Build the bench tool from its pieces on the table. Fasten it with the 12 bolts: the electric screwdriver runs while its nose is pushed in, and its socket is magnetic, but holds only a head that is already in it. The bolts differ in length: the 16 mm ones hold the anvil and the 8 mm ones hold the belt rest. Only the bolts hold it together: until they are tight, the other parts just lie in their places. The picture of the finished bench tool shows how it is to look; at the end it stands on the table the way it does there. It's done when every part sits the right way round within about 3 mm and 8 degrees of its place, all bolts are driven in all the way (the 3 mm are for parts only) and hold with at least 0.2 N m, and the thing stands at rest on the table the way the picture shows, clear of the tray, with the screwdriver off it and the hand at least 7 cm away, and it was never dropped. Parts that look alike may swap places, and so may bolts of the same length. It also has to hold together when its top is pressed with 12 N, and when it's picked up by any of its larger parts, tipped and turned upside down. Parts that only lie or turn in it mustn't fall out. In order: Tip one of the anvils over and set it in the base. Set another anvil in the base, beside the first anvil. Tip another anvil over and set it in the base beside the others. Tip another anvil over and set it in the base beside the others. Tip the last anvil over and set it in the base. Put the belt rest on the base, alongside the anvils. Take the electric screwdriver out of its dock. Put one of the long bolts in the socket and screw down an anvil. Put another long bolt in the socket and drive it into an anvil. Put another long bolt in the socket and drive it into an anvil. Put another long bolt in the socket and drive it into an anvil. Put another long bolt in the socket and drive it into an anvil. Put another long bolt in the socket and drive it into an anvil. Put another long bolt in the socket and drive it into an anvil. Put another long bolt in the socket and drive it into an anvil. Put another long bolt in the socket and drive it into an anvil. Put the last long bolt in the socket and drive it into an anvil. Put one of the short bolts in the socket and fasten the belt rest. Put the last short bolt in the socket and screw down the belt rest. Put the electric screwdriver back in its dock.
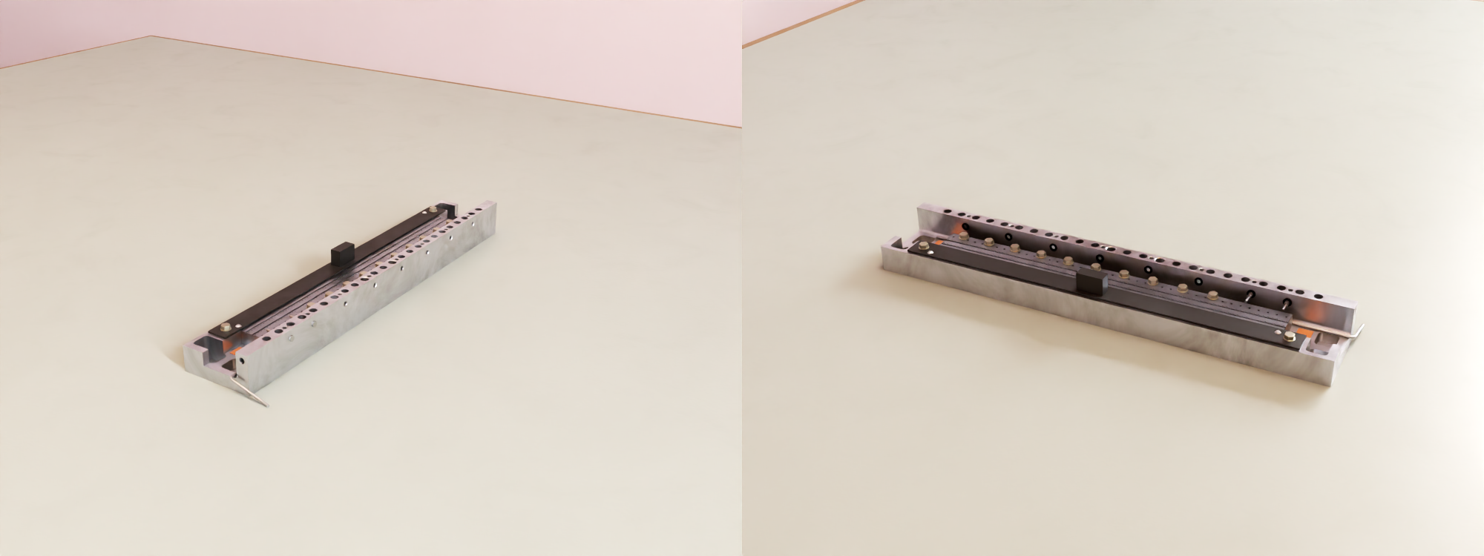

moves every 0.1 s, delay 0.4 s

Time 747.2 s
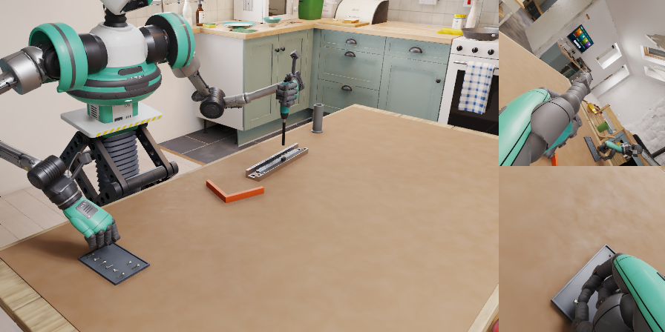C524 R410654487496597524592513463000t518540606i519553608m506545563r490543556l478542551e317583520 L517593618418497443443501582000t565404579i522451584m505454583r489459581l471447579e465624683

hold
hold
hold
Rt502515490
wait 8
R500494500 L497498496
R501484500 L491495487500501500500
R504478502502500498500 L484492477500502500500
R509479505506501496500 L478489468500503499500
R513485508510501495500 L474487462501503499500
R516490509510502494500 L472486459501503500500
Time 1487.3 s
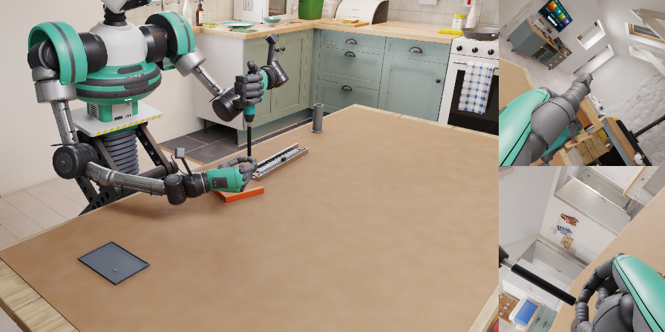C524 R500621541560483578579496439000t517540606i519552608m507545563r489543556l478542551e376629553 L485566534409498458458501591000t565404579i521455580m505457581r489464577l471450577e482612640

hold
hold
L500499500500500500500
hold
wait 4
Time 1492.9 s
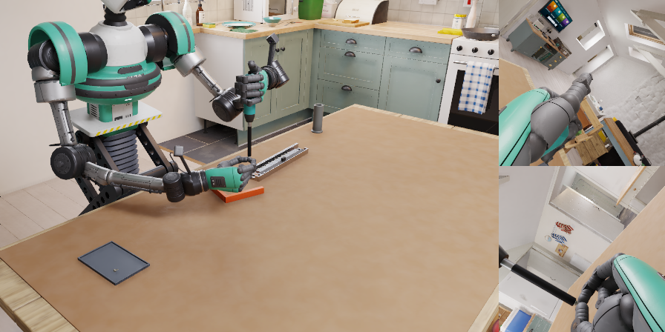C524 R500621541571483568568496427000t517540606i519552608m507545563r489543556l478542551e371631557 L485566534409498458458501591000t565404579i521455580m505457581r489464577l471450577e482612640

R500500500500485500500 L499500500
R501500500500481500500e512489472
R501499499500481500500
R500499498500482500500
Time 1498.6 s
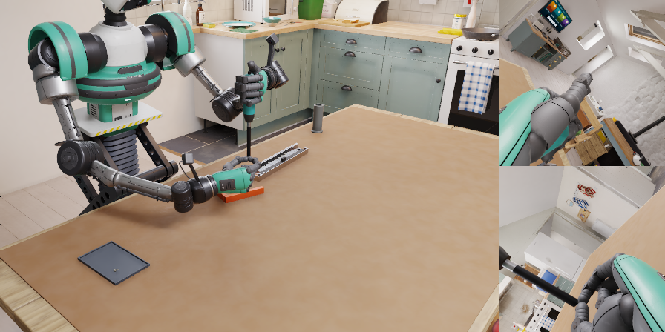C524 R500621541540482590591496459000t518540606i519552608m507545563r489543556l478542551e383622544 L485566534410497458457501590000t565404579i521455580m505457581r489464577l471450577e482612640

hold
hold
hold
hold
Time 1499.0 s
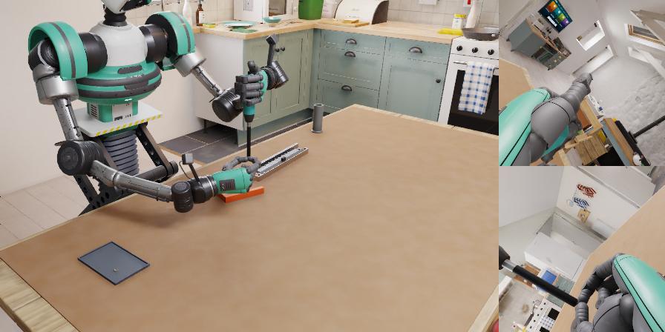C524 R500620541540482590591496459000t517540606i519552608m507545563r489543556l478542551e383622544 L485566534410497458457501590000t565404579i521455580m505457581r489464577l471450577e482612640

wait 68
Rt502512492i503488492
Rt501504498i501496498
Rt500499500i500501500
hold
Rt500498500i500502500
Rt500497500i500503500
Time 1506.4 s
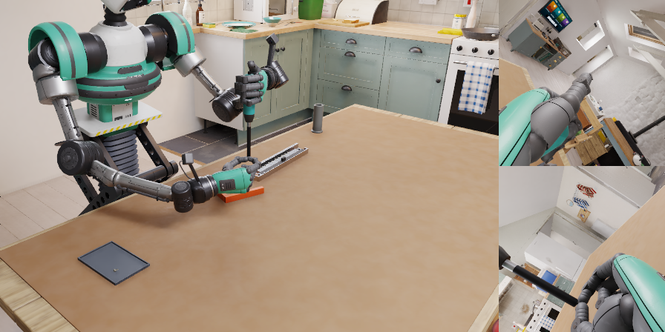C524 R500620541540482590591496459000t517540606i519552608m507545563r489543556l478542551e383622544 L485566534410497458457501590000t565404579i521455580m505457581r489464577l471450577e482612640

Rt500496500i499505500
Rt500498500i499505500
Ri499505500m500500502r500499501l500499501
Ri500502500m500499505r500498504
Rm500500506l501498503
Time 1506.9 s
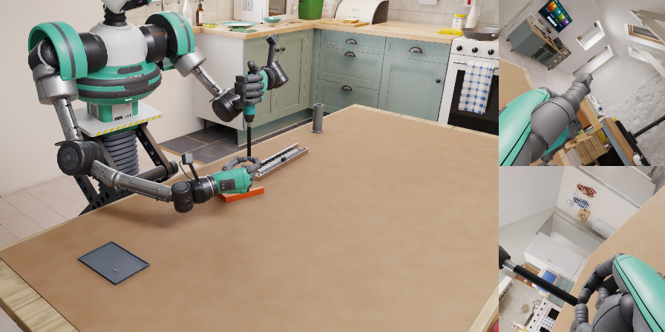C524 R499620541540482590591496459000t517537606i519556608m507545563r489543556l478542551e383622544 L485566534409498458458501591000t565404579i521455580m505457581r489464577l471450577e482612640

Ri500499500m500500506r501498504l501498504
R499500500m500500505r500499505l501499505
R497502497m500499504
R495504492m499500502r500501503l500500503
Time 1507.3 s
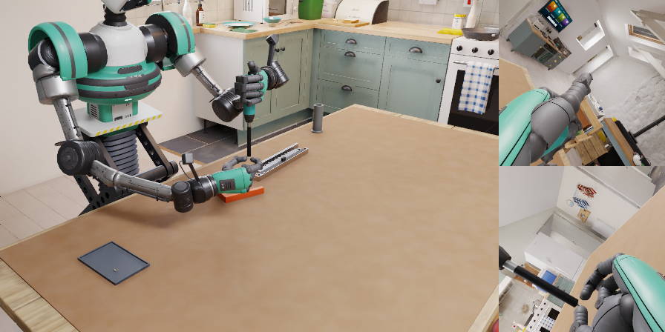C524 R500620541540482590591496459001t517536606i518560608m507544568r490541560l478540553e383622544 L485566534410497458457501591000t565404579i521455580m505457581r489464577l471450577e482612640

R494506487m499500502r500500502
R493507485r500500501 L500499502
R490505486497501502500m500500501 L505501509500499499500
R487503487493501505500 L511503519500497499500
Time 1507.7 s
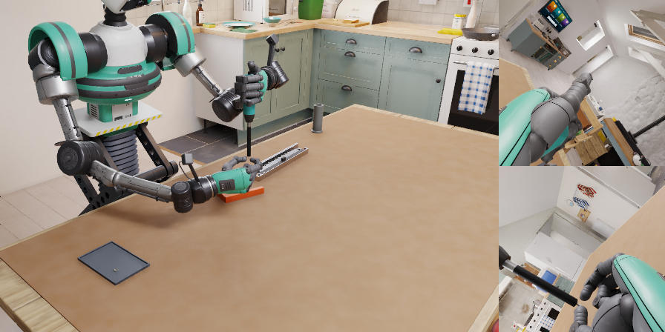C524 R499621540540482590591496459001t518536606i518559608m507544573r490540564l479539558e383622543 L485566534410497458457501591000t565404579i521455580m505457581r489464577l471450577e482612640

R481504485490501507500 L516507530500495499500
R477506481487501509500 L520510538501494500500
R474506477486502510500e469490477 L522511542501494500500
R473505476485502510500 L522511544500494499500
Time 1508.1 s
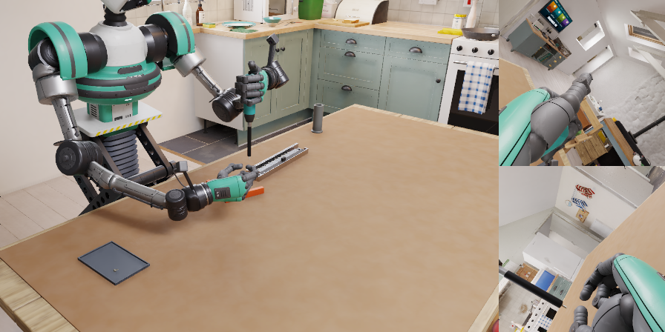C524 R494624533541488590591498458001t518536606i518559608m506544574r490540566l478539559e380622540 L487567537410497456456502590000t565404579i521455580m505457581r489464577l471450577e482614643

R473506476485502510500 L523511543500494499500
R473505477486502510500 L525512542500494500500
R474505478486501510500 L525511541500494500500
R475506478485501510500 L524511541500494499500
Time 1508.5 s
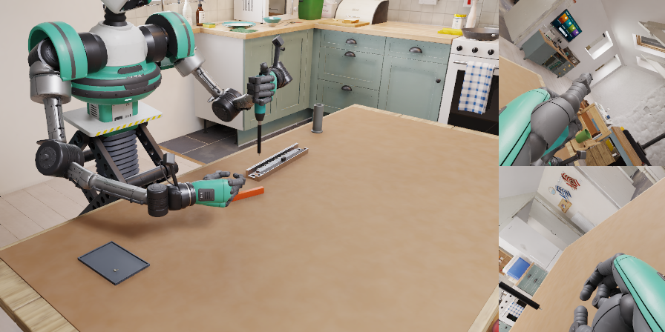C524 R484628523544513589590502456001t518536606i518559608m506544574r490540566l478539559e367618531 L497572555415498447447501585000t565404579i521455580m505457581r489464577l471450577e480618659

R475505478485502510500 L525511541500495499500
R475505477485502510500 L526512542500495500500
R476506477486501510500 L524512543501494500500
R477506477486501510500e483481488 L522512544501494499500
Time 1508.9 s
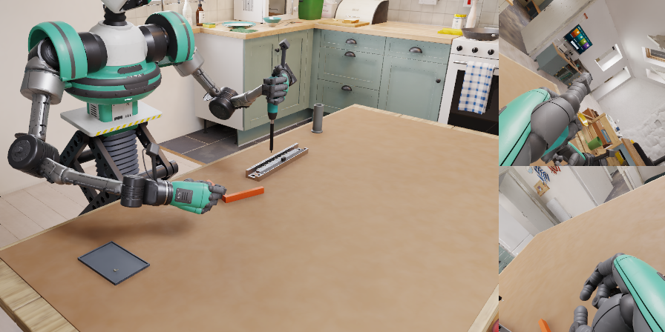C524 R473632513542538582588505453001t518536606i518559608m506544574r490540566l478539559e356612524 L508577572421497438438501579000t565404579i521455580m505457580r489464577l471450577e475620672

R476506478485502510500 L523512544500494499500
R474506478485502510500 L524513543500494500500
R474506478486502510500 L524512542500494500500
R476505478486502510500 L524510542500494499500
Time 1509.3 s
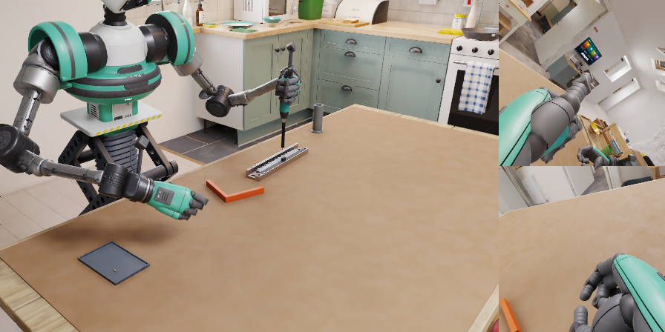C524 R463635504538558572586507449001t518536606i518559608m506544574r490540566l478539559e348604518 L517582588427498432432500573000t565404579i521455580m505457580r489464577l471450577e470620681

R477505479485502510500 L524510542501494499500
R477507480485502511500 L524511542501494500500
R477507480485502511500 L524512542500494500500
R477506480486501510500 L522513539500495500500
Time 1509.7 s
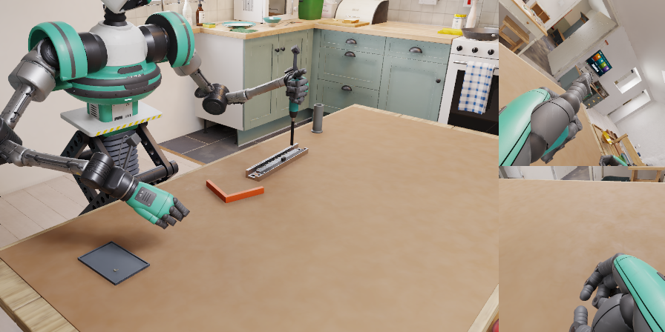C524 R452638493530578556583508445001t518536606i518559608m506544574r490540566l478539559e340597515 L528587606434497425425501566000t565404579i521455580m505457580r489464577l471450577e467620687

R476506480486501510500 L514516525501497499500
R475507479485502510500 L505517509501499499500
R475509478485502510500 L500511501
R476509478486502510500
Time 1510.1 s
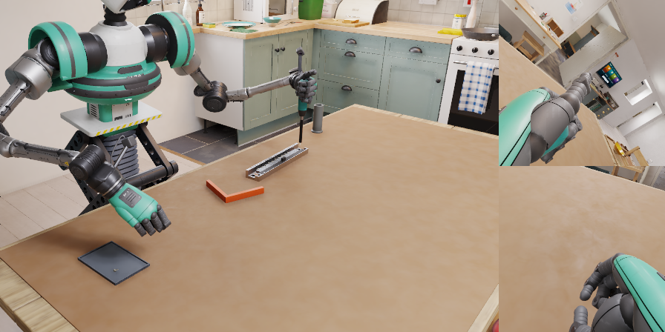C524 R442642483518592536580508440001t518536606i518559608m506544574r490540566l478539559e335591514 L538593624441497419419500559000t565404579i521455580m505457580r489464577l471450577e467618690

R476511477486502510500
R477514478488502509500
R483516483492501506500
R491516490
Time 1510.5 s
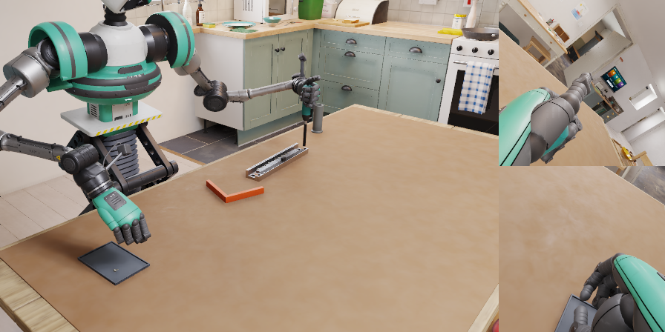C524 R431645473504599515577506437001t518536606i518559608m506544574r490540566l478539559e331587514 L541599629443498418418500557000t565404579i521456580m505457580r489464577l471450577e466619690

R496510496
hold
hold
hold
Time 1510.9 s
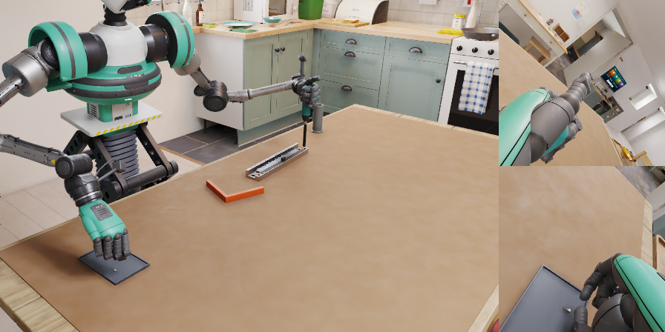C524 R422652464494600500575505434001t518536606i518559608m506544574r490540566l478539559e330587515 L541599629442498418418500558000t565404579i521456580m505457580r489464577l471450577e467619690

R500500500
hold
hold
hold
hold
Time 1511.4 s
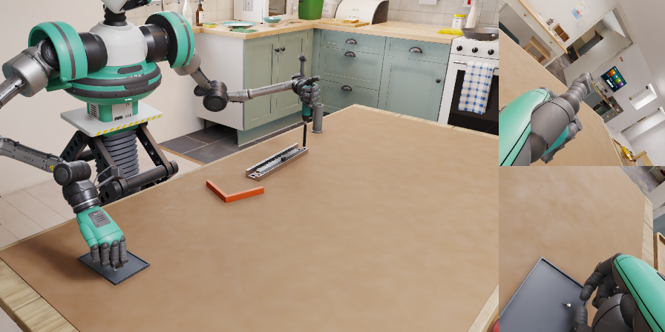C524 R421653464494600500575505434001t518536606i518559608m506544574r490540566l478539559e330588515 L541598629442498418418500558000t565404579i521456580m505457580r489464577l471450577e467619690

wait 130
L499499500
L497500501
L496501501
L497501501
hold
L499499500
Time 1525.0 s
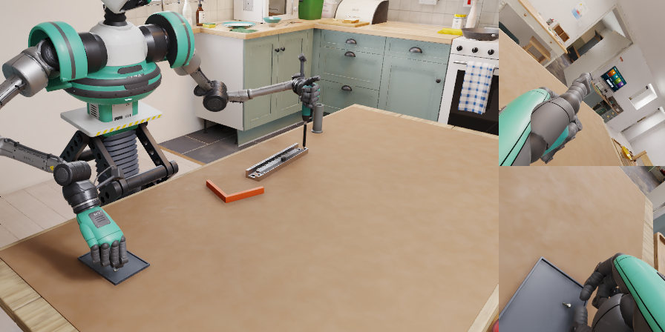C524 R422653464494600500575505434001t518536606i518559608m506544574r490540566l478539559e330588515 L540599629442498418418500558000t565404579i521455580m505457580r489464577l471450577e466619690

hold
hold
hold
hold
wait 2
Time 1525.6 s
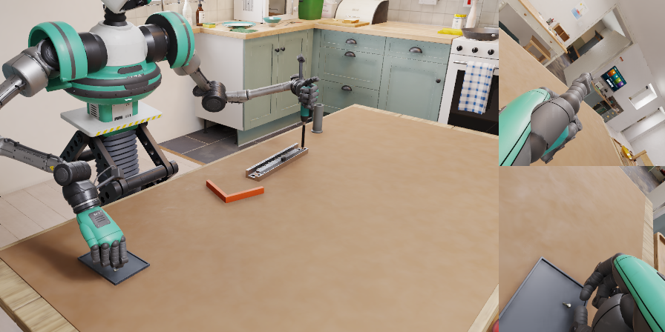C524 R422653464494600500575505434001t518536606i518559608m506544574r490540566l478539559e330588515 L539599629442498418418500558000t565404579i521456580m505457580r489464577l471450577e465619690

hold
hold
hold
hold
hold
hold
hold
hold
hold
hold
hold
hold
hold
hold
hold
hold
hold
hold
hold
hold
hold
hold
hold
hold
hold
hold
hold
hold
hold
hold
hold
hold
hold
L499499500
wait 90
L499499500
hold
L499500499
hold
L499501499
L499502500
L499503500
L500499500
L500499500
hold
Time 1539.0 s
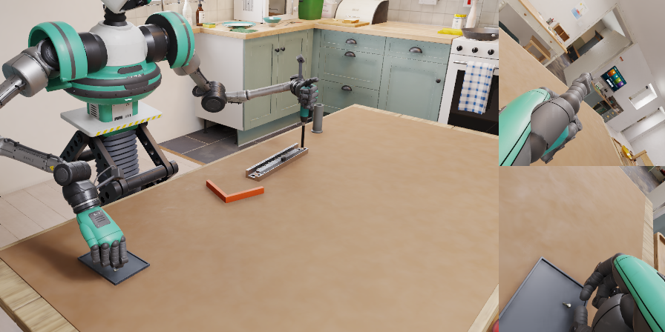C524 R422653464494600500575505434001t518536606i518559608m506544574r490540566l478539559e330588515 L539600628442498418418500558000t565404579i521456580m505457580r489464577l471450577e465620690

hold
hold
hold
hold
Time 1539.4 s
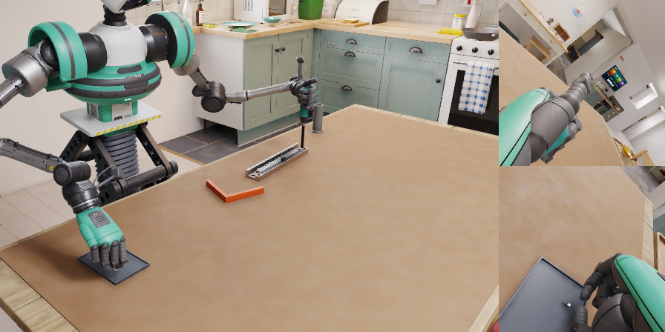C524 R422653464494600500575505434001t518536606i518559608m506544574r490540566l478539559e330588515 L539600628442498418418500558000t565404579i521455580m505457580r489464577l471450577e465619690

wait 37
L500499500
L501499500
hold
L501499500
hold
L500500500
L499501500
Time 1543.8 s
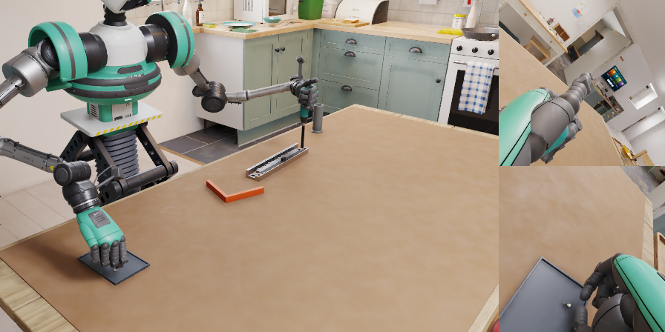C524 R422653464494600500575505434001t518536606i518559608m506544574r490540566l478539559e330588515 L539600628442498418418500558000t565404579i521456580m505457580r489464577l471450577e465619690

L499502500
L499502500
L499502500
L499501500
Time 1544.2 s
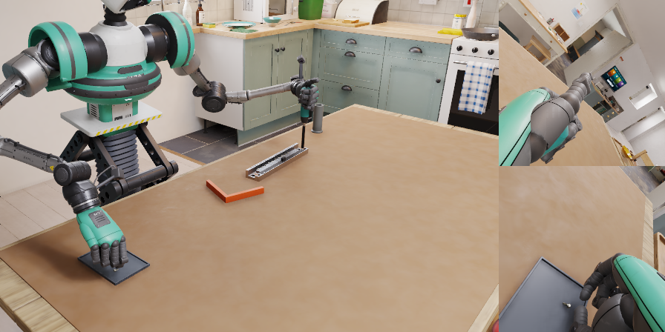C524 R422653464494600500575505434001t518536606i518559608m506544574r490540566l478539559e330588515 L539600628442498418418500558000t565404579i521455580m505457580r489464577l471450577e465619690

L500501500
L500499500
hold
hold
hold
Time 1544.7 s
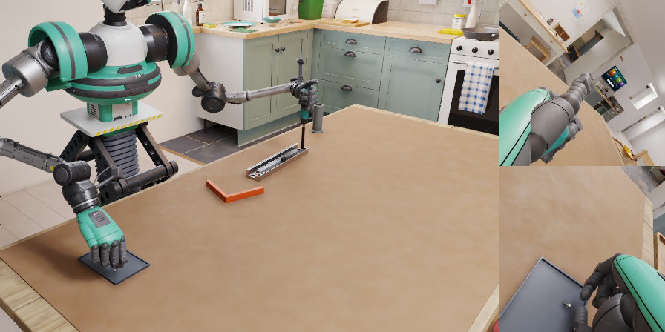C524 R421653464494600500575505434001t518536606i518559608m506544574r490540566l478539559e330588515 L539601628442499418418501558000t565404579i521455580m505457580r489464577l471450577e465620690

hold
hold
hold
hold
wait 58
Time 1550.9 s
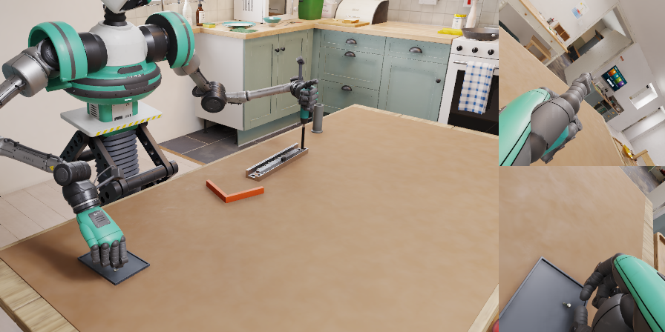C524 R422653464494600500575505434001t518536606i518559608m506544574r490540566l478539559e330588515 L539601628442498418418500558000t565404579i521455580m505457580r489464577l471450577e465620690

hold
hold
hold
hold
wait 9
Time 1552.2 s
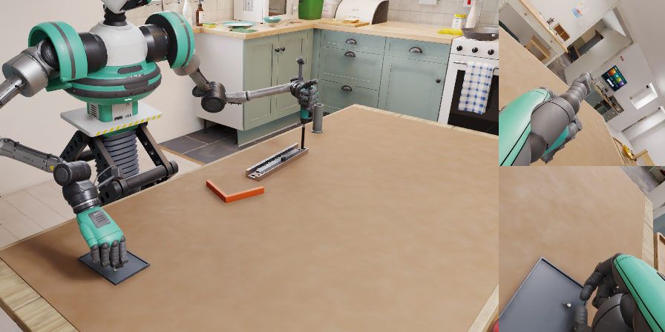C524 R422653464494600500575505434001t518536606i518559608m506544574r490540566l478539559e330588515 L539601628442498418418500558000t565404579i521455580m505457580r489464577l471450577e465620690

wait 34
L500500500
L499502500
L499504500
L500506500
hold
L501504500
hold
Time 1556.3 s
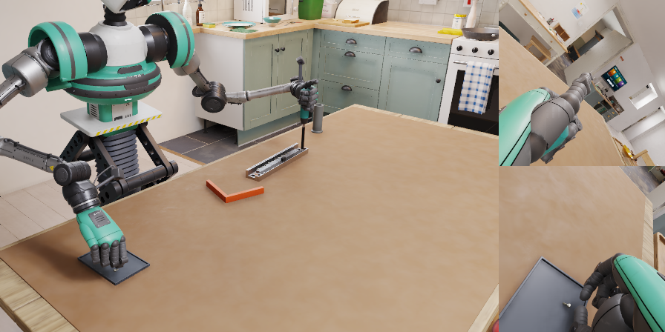C524 R421653464494600500575505434001t518536606i518559608m506544574r490540566l478539559e330588515 L539602628442499418418501558000t565404579i521455580m505457580r489464577l471450577e465620690

L500504500
hold
L501503500
hold
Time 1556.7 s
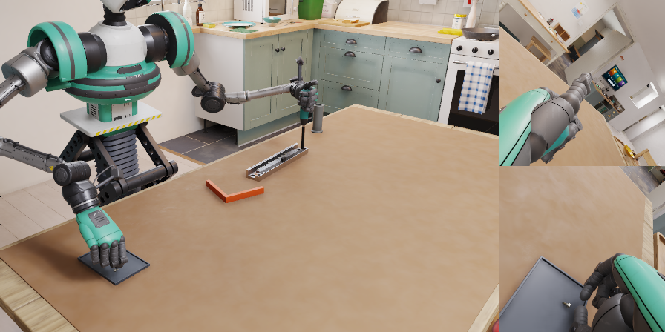C524 R421653464494600500575505434001t518536606i518559608m506544574r490540566l478539559e330588515 L539602628442499418418501558000t565404579i521455580m505457580r489464577l471450577e465620690

hold
hold
L501504501
hold
